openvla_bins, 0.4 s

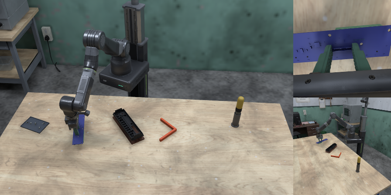R -400 189 1787, 5 70 71, 10 70 -70, 35. Base. Camera 1344, -2 -77 -64

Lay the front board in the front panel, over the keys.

177 100 117 124 115 119 58 128 128 128
